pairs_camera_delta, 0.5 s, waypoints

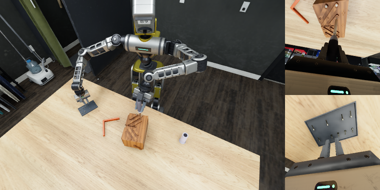R -488 67 1203, 4 63 78, -84 45 -32, 17. L -19 83 835, -25 89 37, 86 38 -34, 29. Base. Camera 1000, -3 -62 -78

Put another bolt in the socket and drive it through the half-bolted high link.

R: position x=+0 y=+4 z=+3 rotation rx=+5.6 ry=-3.1 rz=+2.5 grip=-7 | L: position x=+1 y=+4 z=+7 grip=-10 | base forward=+0 left=+0 turn_left=+0.0
